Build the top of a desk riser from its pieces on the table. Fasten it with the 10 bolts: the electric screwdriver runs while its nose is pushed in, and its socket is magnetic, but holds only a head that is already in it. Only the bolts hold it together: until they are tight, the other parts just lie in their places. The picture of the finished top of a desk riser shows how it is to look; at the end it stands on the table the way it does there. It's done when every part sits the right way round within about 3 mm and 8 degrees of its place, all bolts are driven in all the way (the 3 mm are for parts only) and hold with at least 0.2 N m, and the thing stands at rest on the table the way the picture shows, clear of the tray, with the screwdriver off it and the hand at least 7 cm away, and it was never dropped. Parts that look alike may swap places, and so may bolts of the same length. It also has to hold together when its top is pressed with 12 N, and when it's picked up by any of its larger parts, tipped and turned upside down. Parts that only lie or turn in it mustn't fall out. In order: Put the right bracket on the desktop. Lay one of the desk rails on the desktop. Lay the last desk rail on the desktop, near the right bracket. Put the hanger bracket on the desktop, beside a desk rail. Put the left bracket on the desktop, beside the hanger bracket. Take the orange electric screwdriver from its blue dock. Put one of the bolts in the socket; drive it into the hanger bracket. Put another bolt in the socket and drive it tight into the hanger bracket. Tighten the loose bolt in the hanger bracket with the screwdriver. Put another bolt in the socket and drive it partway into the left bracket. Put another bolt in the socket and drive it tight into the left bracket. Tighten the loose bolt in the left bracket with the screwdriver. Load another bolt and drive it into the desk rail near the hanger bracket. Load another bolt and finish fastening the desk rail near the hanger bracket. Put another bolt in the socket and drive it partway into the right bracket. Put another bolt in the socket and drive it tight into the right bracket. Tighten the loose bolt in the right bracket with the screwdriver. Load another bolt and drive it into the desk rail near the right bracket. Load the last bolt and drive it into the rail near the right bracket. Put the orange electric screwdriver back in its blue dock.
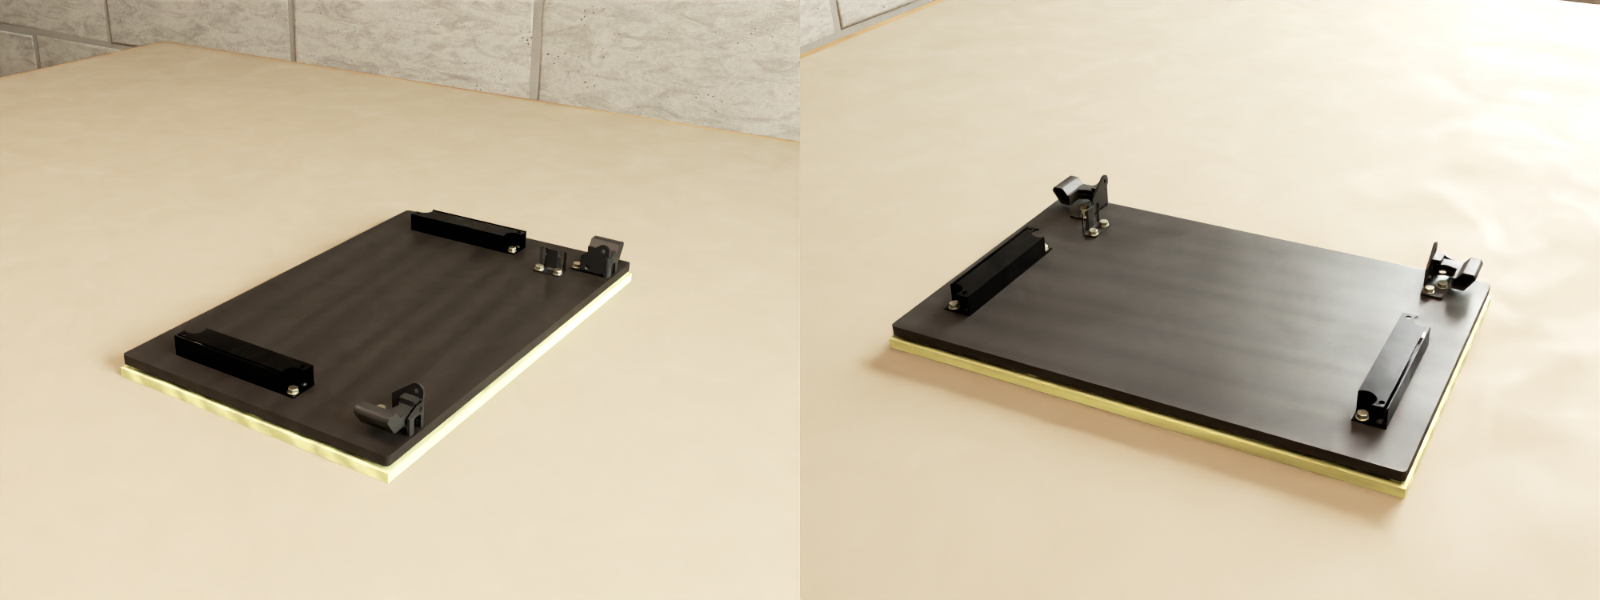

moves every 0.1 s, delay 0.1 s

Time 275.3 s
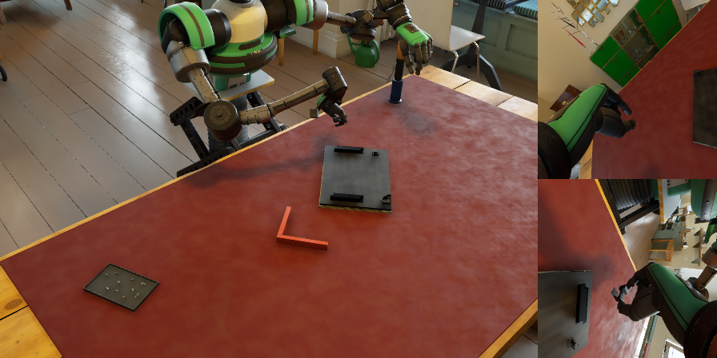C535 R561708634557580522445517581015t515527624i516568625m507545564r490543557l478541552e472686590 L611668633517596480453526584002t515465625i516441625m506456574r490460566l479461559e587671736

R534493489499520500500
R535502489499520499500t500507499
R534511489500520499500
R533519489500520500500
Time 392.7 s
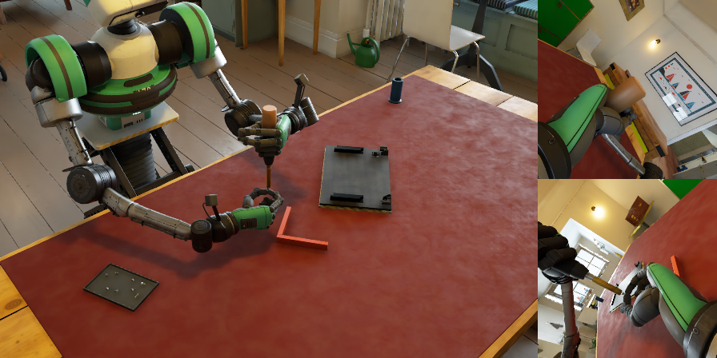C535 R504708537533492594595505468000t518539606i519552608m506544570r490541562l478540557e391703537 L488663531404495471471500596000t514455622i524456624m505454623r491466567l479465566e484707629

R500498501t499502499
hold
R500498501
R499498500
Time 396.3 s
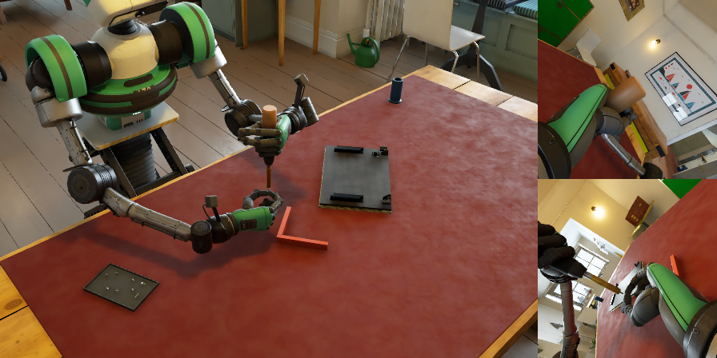C535 R504709537533491594595505468000t517539606i519551607m506543570r490541562l478540557e391703537 L488663531404495471471500596000t514454621i524456624m505454623r491466567l479465566e484707629

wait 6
R499500498
R496501491t500499500i500502500m500500501r500500501
R491503482499501501500i499504500m500500502r500500502l500500501
R482504475496502504500t500493501i499511500m500499503r500499503l500499503e483498485
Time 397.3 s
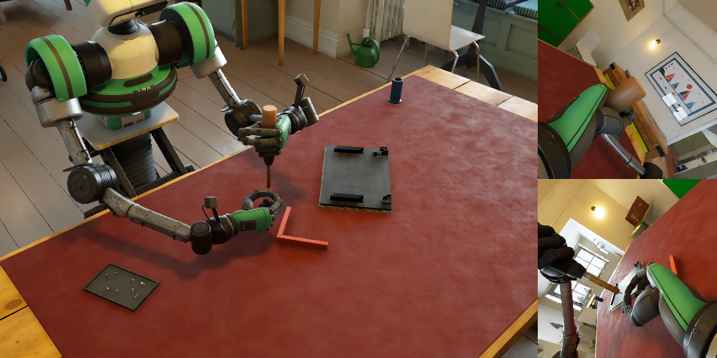C535 R504710536533491594595505468000t517539606i519551607m506543570r490541562l478540557e391703537 L488663531404495471471500596000t514454621i524456624m505454623r491466567l479465566e484707629

R473505472492504507500t500493501m500500502r500500503 L501499501
R465504473489506509500t500494500m500500502 L506500506500499499500
R461503476487507511500m500501502 L514501514500497499500
R461502478487508512500t500499500 L525503523500494499500
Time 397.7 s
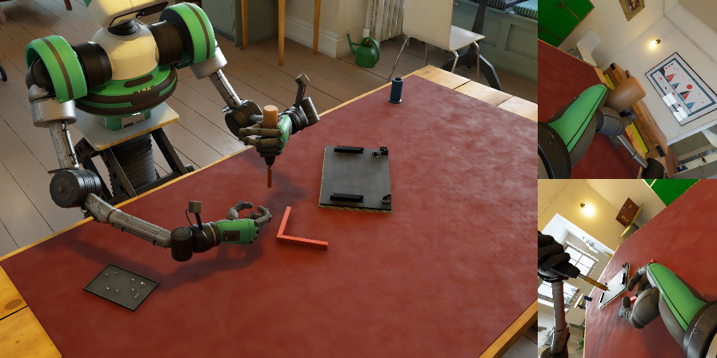C535 R494712524538504592592510462004t517533607i518561607m506543573r490540566l478539559e380703530 L490664532405495470470500595000t514454621i524456624m505454623r491466567l479465566e484707630

R462502479487508512500 L534505530500492499500
R463503479486507512500e454482483 L539508533500491499500
R462504478486507512500 L540508535500491499500
R462503477486507511500 L541507535500490499500i492517490
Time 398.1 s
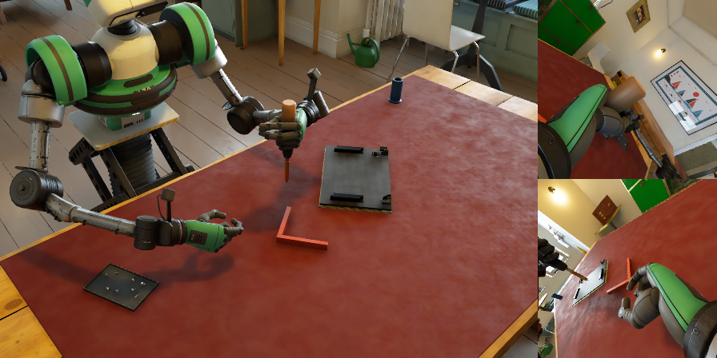C535 R478714515546529584584517449006t517532607i518562607m506544574r490541566l478539560e359698523 L503666543408496460460501592000t514454621i524456624m505454623r491466567l479465566e485709639

R462504478487507512500 L540507535500490499500
R462504479487508512500 L540507535500490499500
R462505480487508512500 L540507535500491499500
R462506479486507512500 L540507535500491499500
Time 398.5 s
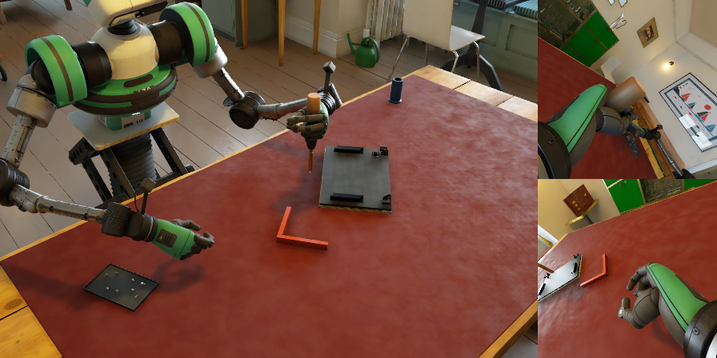C535 R462717505548552571574519436006t517532607i518562607m506544574r490541566l478539560e343689519 L520670557415496447447501585000t514454621i523456623m505454623r491466567l479465566e486709648

R462506479486507512500 L540507534500490499500
R462506479487508512500 L541507534500490499500
R463506479487508512500 L541506534500490500500
R463505479486507512500 L541506534501490500500
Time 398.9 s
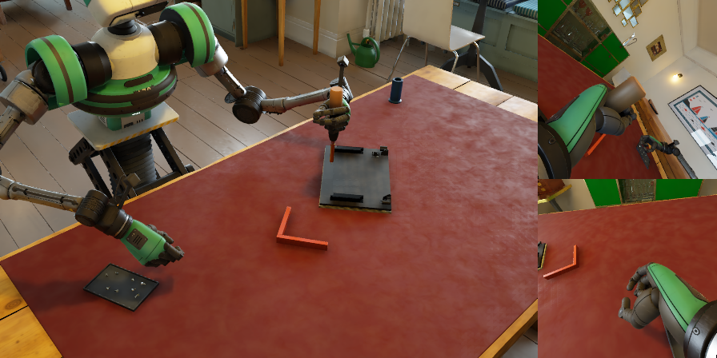C535 R447721495544573553563517424006t517532607i518562607m506544574r490541566l478539560e330678518 L537673571424496436436502576000t514454621i523456623m505454623r491466567l479465566e488708655

R463506479486507513500 L540506534501490499500
R463507479486508512500 L540506534500490499500
R464508480487508512500 L541506533500490499500
R464508480487507512500 L541506533500490499500
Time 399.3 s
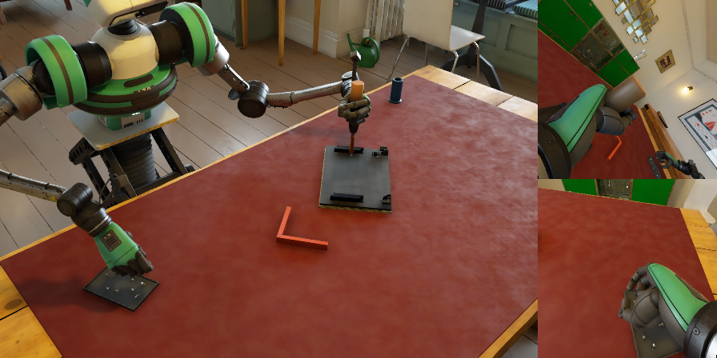C535 R431724486535588532552511415006t517532607i518562607m506544574r490541566l478539560e321668519 L555676585434496425425502566000t514454621i523456623m505454623r491466567l479465566e491705659

R467507481488507512500 L539506531501490499500
R474505486490506509500 L534507527501491499500
R482504491493504506500 L526509522501493500500i493516491
R491502495 L515515513501496500500
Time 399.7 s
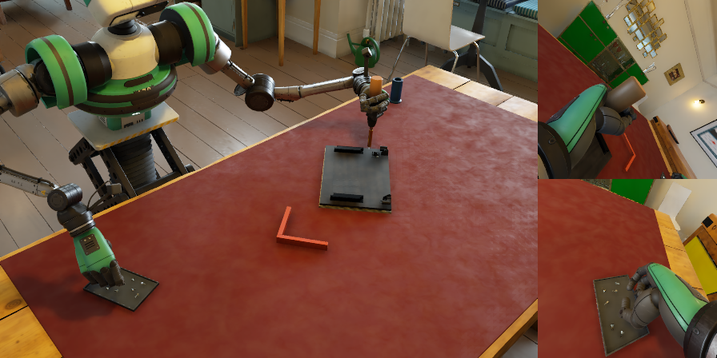C535 R417727477523596513542503409006t517532607i518562607m506544574r490541566l478539560e317661521 L572679598444496417417502556000t514454621i523456623m505454623r491466567l479465566e496700661

L506520505
L501518501i493517490
L500512501
L499505501
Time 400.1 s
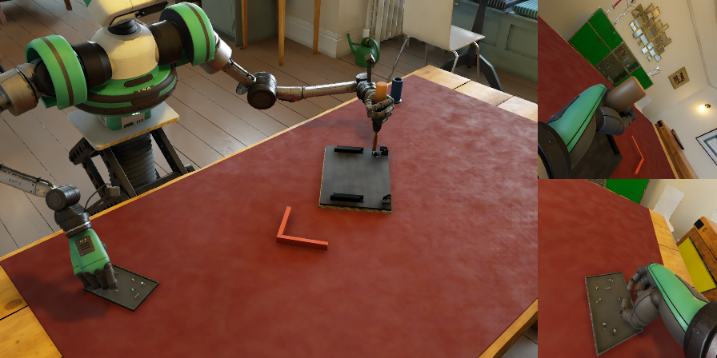C535 R415728476521597510540501408006t517532607i518562607m506544574r490541566l478539560e316660521 L576687601447496415415502553000t514454621i523455624m505454623r491466567l479465566e497699661

hold
hold
R499500500
hold
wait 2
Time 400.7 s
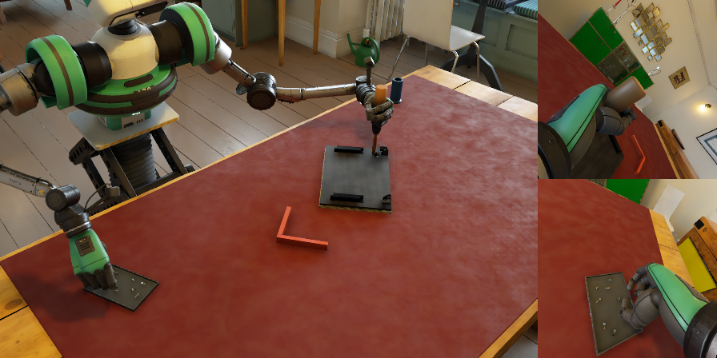C535 R415728476521597510540501408006t517532607i518562607m506544574r490541566l478539560e316660521 L576688601447496415415502553000t514454621i523456623m505454623r491466567l479465566e497699661

hold
hold
hold
hold
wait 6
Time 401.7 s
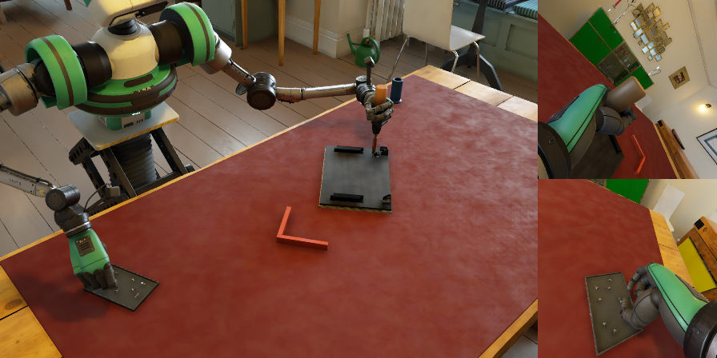C535 R415728476520597510540501408006t517532607i518562607m506544574r490541566l478539560e316660521 L576688601447496415415502553000t514454621i523456623m505454623r491466567l479465566e497699661

hold
hold
L500501500
L499504501
L499504502
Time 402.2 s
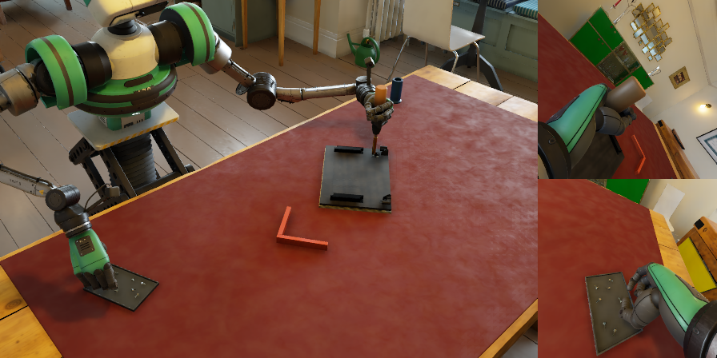C535 R415728476521597510540501408006t517532607i518562607m506544574r490541566l478539560e316660521 L576689601447496415415502553000t514454621i523456623m505454623r491466567l479465566e497699661

L500502503
L500500503
L500500502
hold
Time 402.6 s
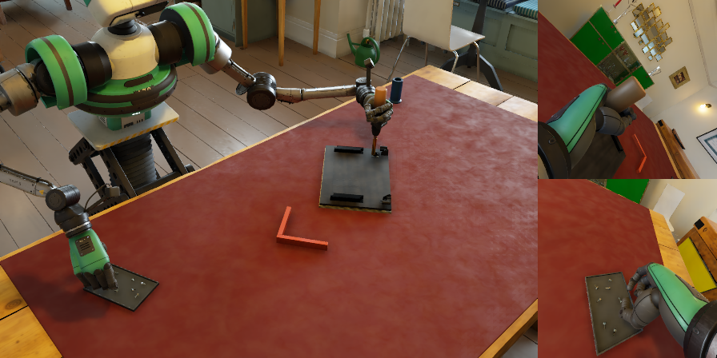C535 R415728476521597510540501408006t517532607i518562607m506544574r490541566l478539560e316660521 L576690602447496415415502553000t514454621i523456623m505454623r491466567l479465566e497699661

L500500501
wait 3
L499499500
hold
L499499499
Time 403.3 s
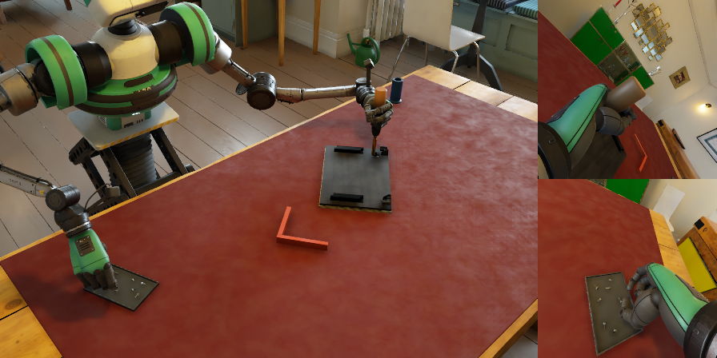C535 R415728476521597510540501408006t517532607i518562607m506544574r490541566l478539560e316660521 L576691603447496415415502553000t514454621i523456623m505454623r491466567l479465566e497699661

hold
hold
L500499500
hold
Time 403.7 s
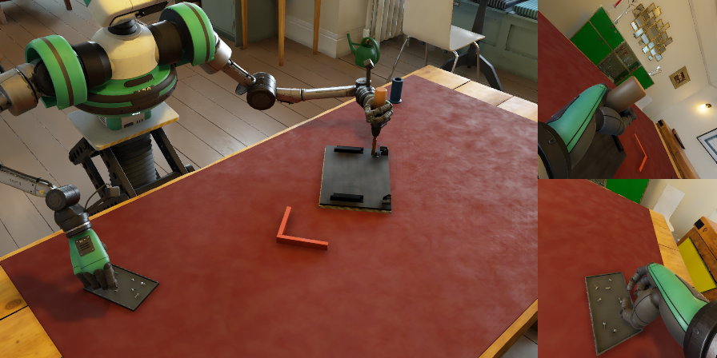C535 R415728476521597510540501408006t517532607i518562607m506544574r490541566l478539560e316660521 L576691602447496415415502553000t514454621i523456623m505454623r491466567l479465566e497699661

hold
L500499501
Lt503480491
Li493516491
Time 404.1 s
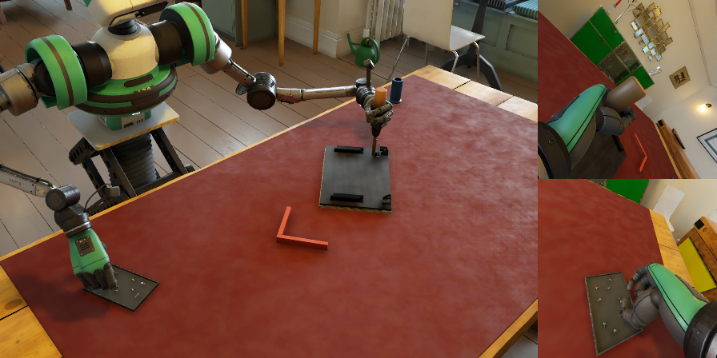C535 R415728476521597510540501408006t517532607i518562607m506544574r490541566l478539560e316660521 L576691602447496415415502553000t514454621i523456623m505454623r491466567l479465566e497699661

L499499500
Lm500511493
hold
Lt503480490
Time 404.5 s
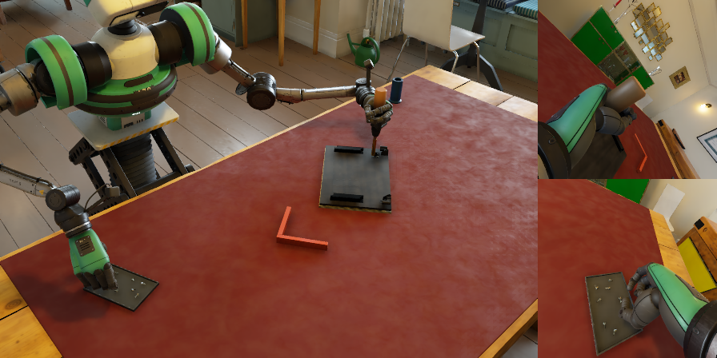C535 R415728476521597510540501408006t517532607i518562607m506544574r490541566l478539560e316660521 L576691602447496415415502553000t514454622i524456624m505454623r491466567l479465566e497699661

hold
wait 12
L499500500
hold
L499500500
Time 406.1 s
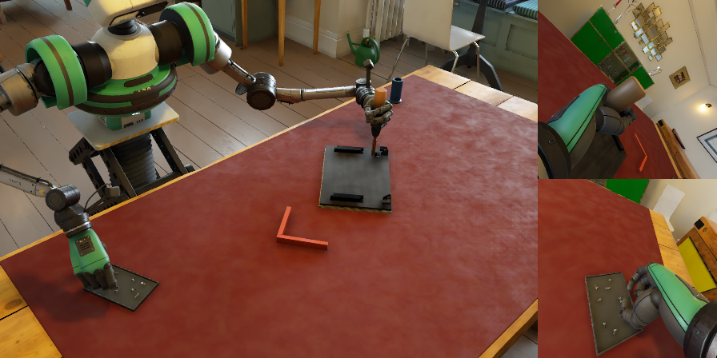C535 R415728476521597510540501408006t517532607i518562607m506544574r490541566l478539560e316660521 L576691602447496415415502553000t514454621i524456624m505454623r491466567l479465566e497699661

L499500500
hold
L499500500
L500500499
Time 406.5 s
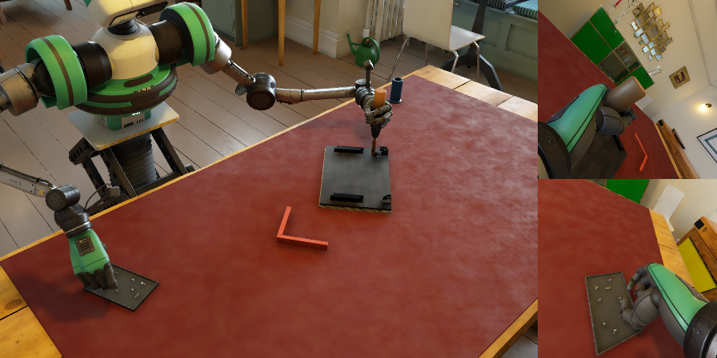C535 R415728476521597510540501408006t517532607i518562607m506544574r490541566l478539560e316660521 L576692602447496415415502553000t514454621i524456624m505454623r491466567l479465566e497699661

hold
hold
L501500500
L501500501
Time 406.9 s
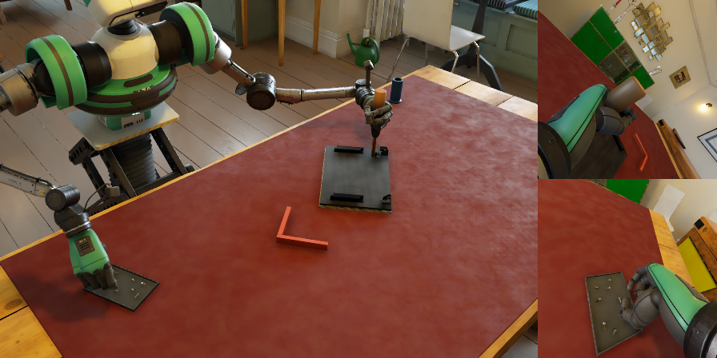C535 R415728476521597510540501408006t517532607i518562607m506544574r490541566l478539560e316660521 L576692602447497415415502553000t514454621i524456624m505454623r491466567l479465566e497699661

hold
L499500501
L499500501
L499500501
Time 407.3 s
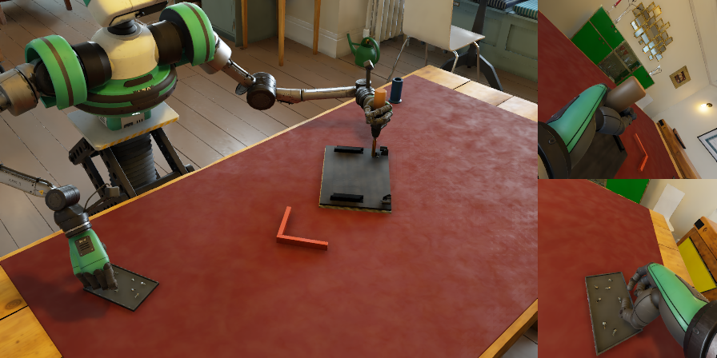C535 R415728476521597510540501408006t517532607i518562607m506544574r490541566l478539560e316660521 L576692602447497415415502553000t514454621i524456624m505454623r491466567l479465566e497699661

L498499500
hold
L500500500
hold
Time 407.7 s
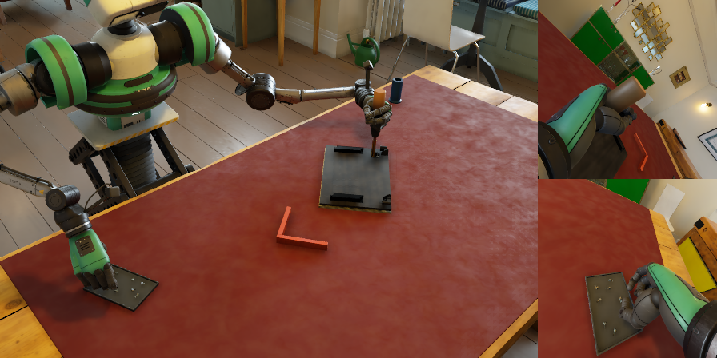C535 R415728476521597510540501409006t517532607i518562607m506544574r490541566l478539560e316660521 L575692602447497415415502553000t514454621i524456624m505454623r491466567l479465566e497700661

L500501499
L500503499t504480490
L500504499
L500505499
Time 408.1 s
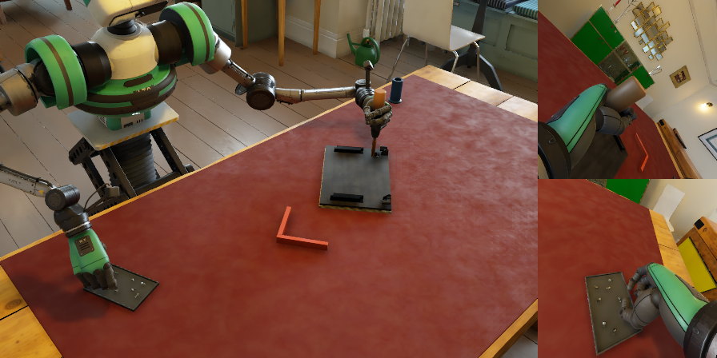C535 R415728476521597510540501409006t517532607i518562607m506544574r490541566l478539560e316660521 L576692602447497415415502553000t514454621i524456624m505454623r491466567l479465566e497699661

L500504500
hold
hold
hold
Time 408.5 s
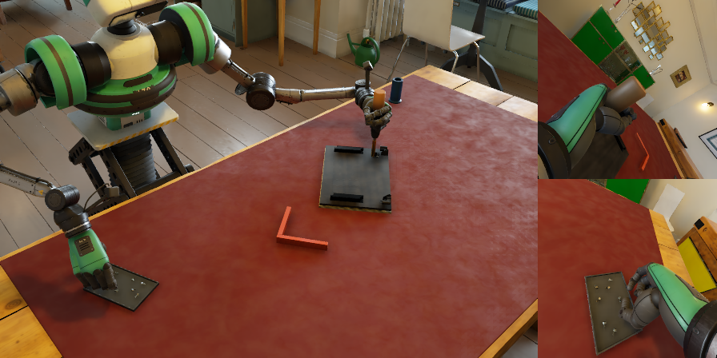C535 R415728476521597510540501408006t517532607i518562607m506544574r490541566l478539560e316660521 L575693602447498415415502553000t514454621i524456624m505454623r491466567l479465566e497699661

hold
hold
hold
hold
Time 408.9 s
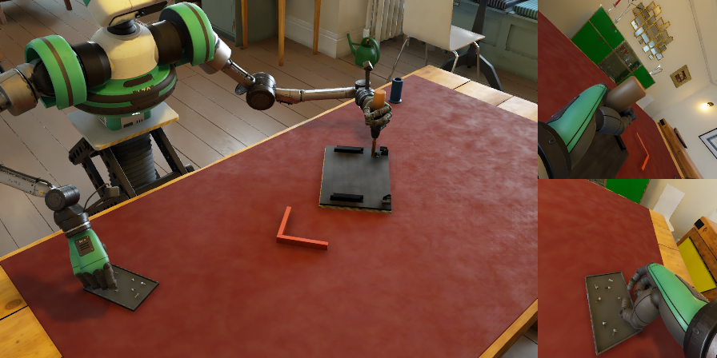C535 R415728476521597510540501408006t517532607i518562607m506544574r490541566l478539560e316660521 L575693602447498415415502553000t514454621i524456624m505454623r491466567l479465566e497699661

L500503500
hold
hold
L501503500
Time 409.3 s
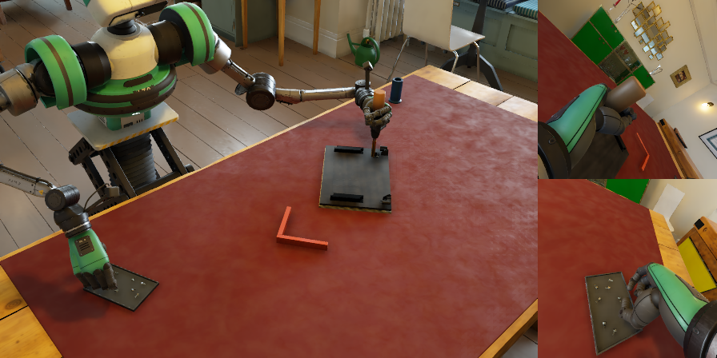C535 R415728476521597510540501408006t517532607i518562607m506544574r490541566l478539560e316660521 L575693602447498415415502553000t514454621i524456624m505454623r491466567l479465566e497699661

hold
hold
L500503500
hold
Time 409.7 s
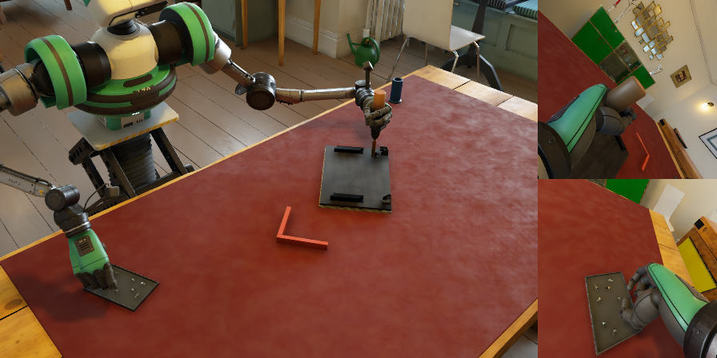C535 R415728476521597510540501408006t517532607i518562607m506544574r490541566l478539560e316660521 L576693602447498415415502553000t514454621i524456624m505454623r491466567l479465566e497699661

hold
hold
hold
hold
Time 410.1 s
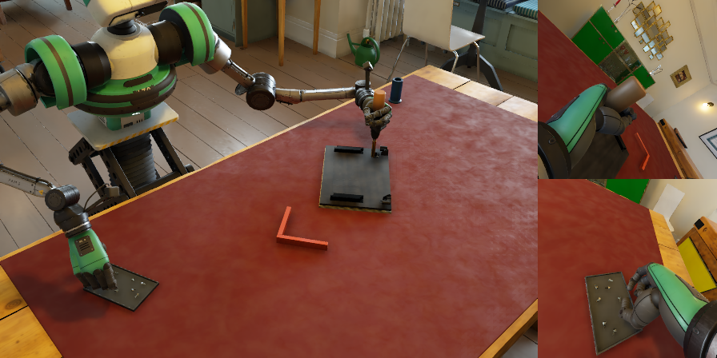C535 R415728476521597510540501408006t517532607i518562607m506544574r490541566l478539560e316660521 L575693602447498415415502553000t514454621i524456624m505454623r491466567l479465566e497699661

L500503500
hold
hold
hold
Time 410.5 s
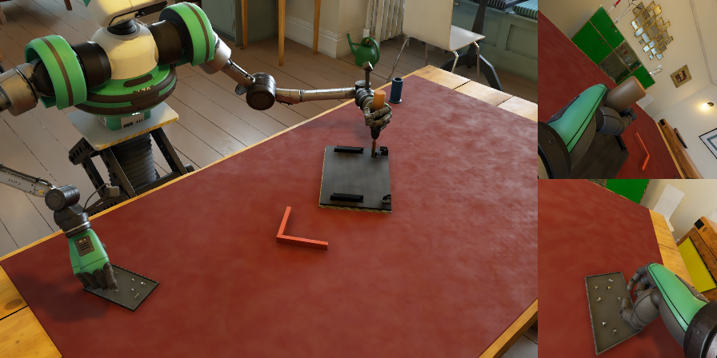C535 R415728476521597510540501408006t517532607i518562607m506544574r490541566l478539560e316660521 L575693602447498415415502553000t514454621i524456624m505454623r491466567l479465566e497699661

hold
hold
hold
L500503500
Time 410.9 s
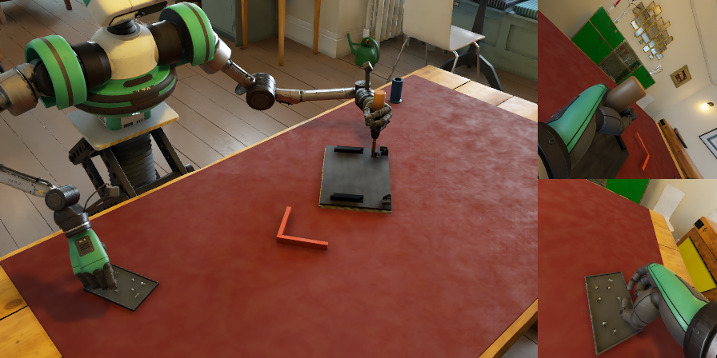C535 R415728476521597510540501408006t517532607i518562607m506544574r490541566l478539560e316660521 L575693602447498415415502553000t514454621i524456624m505454623r491466567l479465566e497699661

hold
hold
hold
hold
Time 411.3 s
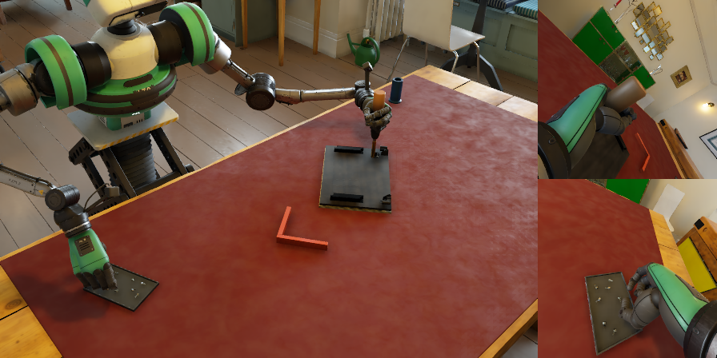C535 R415728476521597510540501408006t517532607i518562607m506544574r490541566l478539560e316660521 L575693602448498415415502552000t514454621i524456624m505454623r491466567l479465566e497700661

L500503500
hold
hold
hold
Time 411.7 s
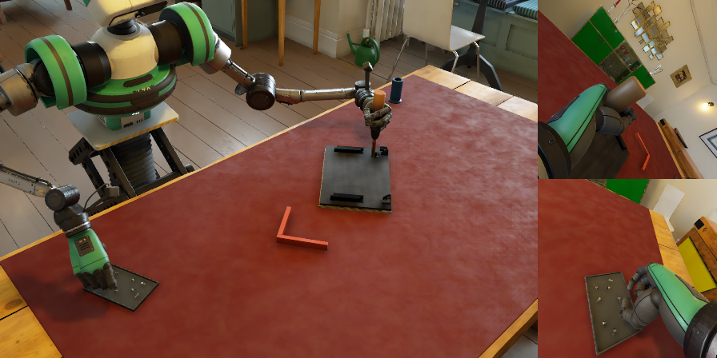C535 R415728476521597510540501408006t517532607i518562607m506544574r490541566l478539560e316660521 L575694602447498415415502553000t514454621i524456624m505454623r491466567l479465566e497700661

hold
hold
hold
hold
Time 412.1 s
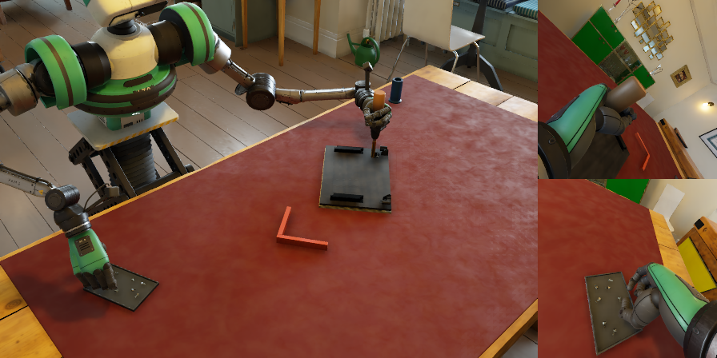C535 R415728476521597510540501408006t517532607i518562607m506544574r490541566l478539560e316660521 L575694602447498415415502553000t514454621i524456624m505454623r491466567l479465566e497699661

L500503500
hold
hold
hold
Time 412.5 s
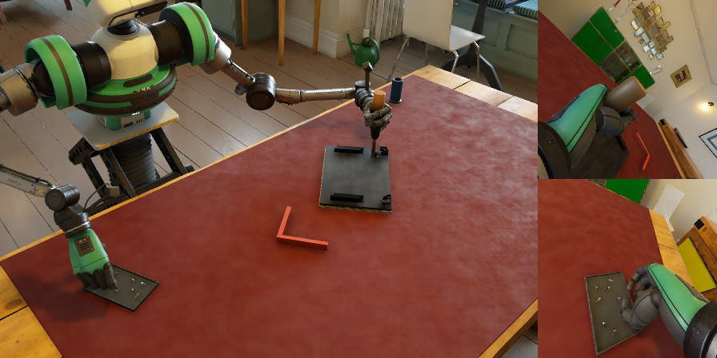C535 R415728476521597510540501408006t517532607i518562607m506544574r490541566l478539560e316660521 L575694602447498415415502553000t514454621i524456624m505454623r491466567l479465566e497699661

hold
hold
hold
hold
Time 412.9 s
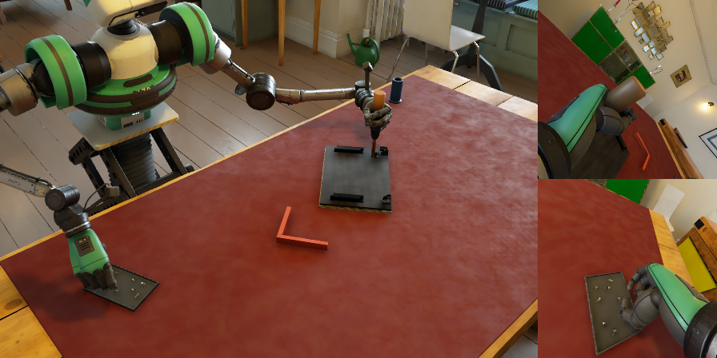C535 R415728476521597510540501408006t517532607i518562607m506544574r490541566l478539560e316660521 L575694602447498415415502553000t514454621i524456624m505454623r491466567l479465566e497699661

hold
hold
hold
hold
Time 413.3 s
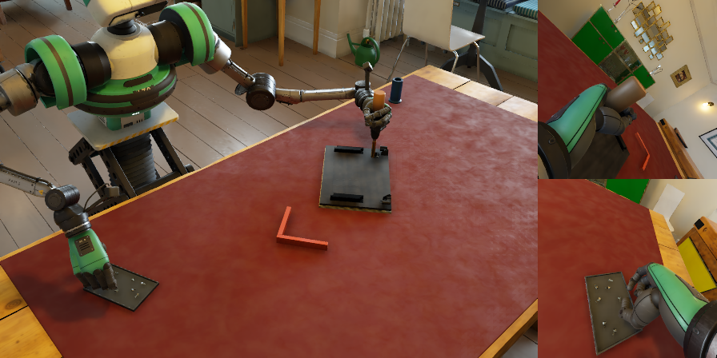C535 R415728476521597510540501408006t517532607i518562607m506544574r490541566l478539560e316660521 L575694602447498415415502553000t514454621i524456624m505454623r491466567l479465566e497699661

hold
L500500500i492517490
L499498499500500501500
L499499496503500500500
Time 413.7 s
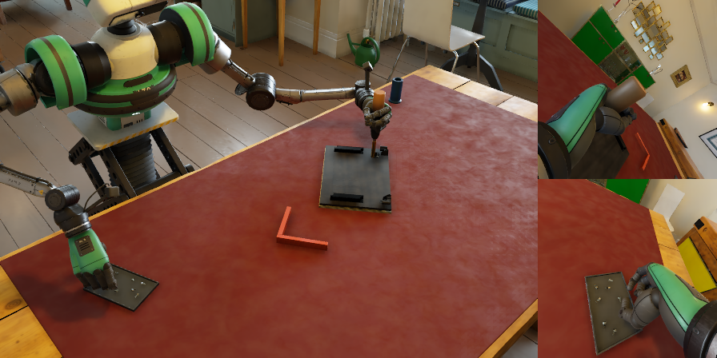C535 R415728476521597510540501408006t517532607i518562607m506544574r490541566l478539560e316660521 L575693602447498415415502553000t514454621i523456623m505454623r491466567l479465566e497700661

L498501491506500499500
L498503487510500499500i493516491
L498505484513500498500
L497506482514500498500
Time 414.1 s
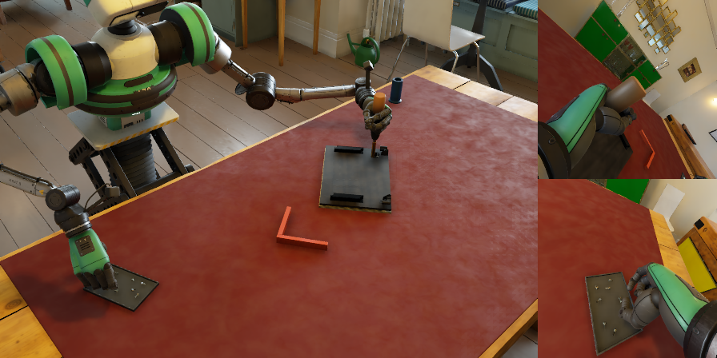C535 R415728476521597510540501408006t517532607i518562607m506544574r490541566l478539560e316660521 L575695598447508415415497553000t514454621i523456624m505454623r491466567l479465566e497700662

L497507481515500498500i493517490
L498509481515500498500
L498509483514499498500
L498508486512499498500
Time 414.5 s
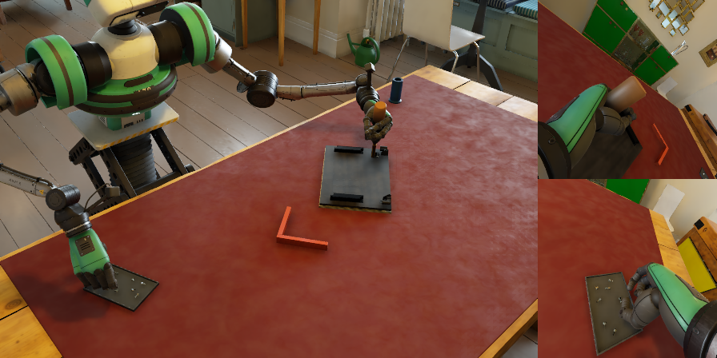C535 R415728476521597510540501408006t517532607i518562607m506544574r490541566l478539560e316660521 L574699590448526419415489551000t514454621i523456623m505454623r491466567l479465566e498698662

L499505490509500498500
L499498495505500499500
L499490499502500499500
L500481500
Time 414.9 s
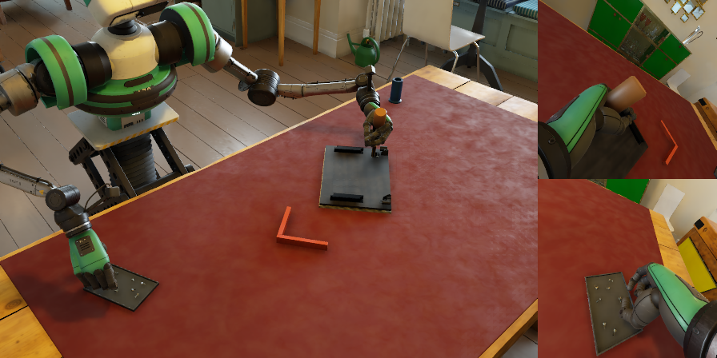C535 R415728476520597510540501408006t517532607i518562607m506544574r490541566l478539560e316660521 L574701587448535422415485550000t514454621i523456623m505454623r491466567l479465566e499697663

L500476500
L500477500
L500484501
L500491501
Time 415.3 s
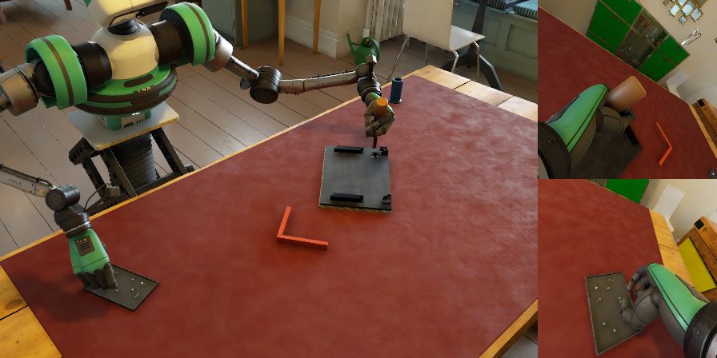C535 R415728476521597510540501408006t517532607i518562607m506544574r490541566l478539560e316660521 L574693587448535422415485550000t514454621i523456623m505454623r491466567l479465566e501695663

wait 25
Li493516491
Lt503480491
hold
Li493516491
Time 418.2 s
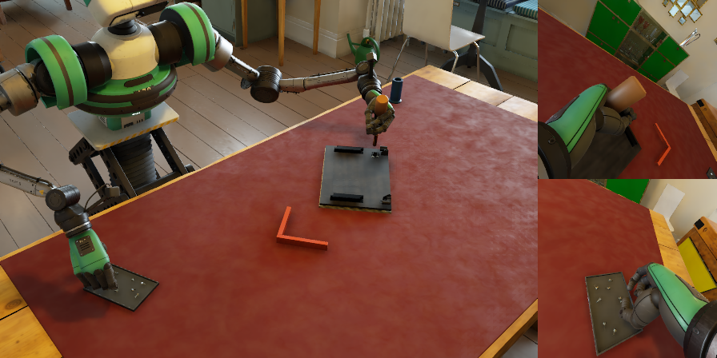C535 R415728476521597510540501408006t517532607i518562607m506544574r490541566l478539560e316660521 L574692587448535422415485550000t514454622i523456624m505454623r491466567l479465566e501694664

Lt503480490
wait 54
L501497505497500500500
L504496511492500501500
L506495516487500502500
L507493519484500502500
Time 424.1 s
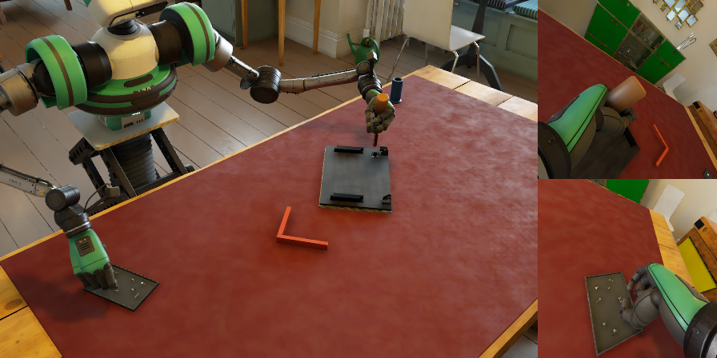C535 R415728476521597510540501408006t517532607i518562607m506544574r490541566l478539560e316660521 L575690589448528419415488551000t514454621i523456624m505454623r491466567l479465566e500696663

L508492521483500502500
L508493521483501502500
L507495518485501502500
L505499514488500502500
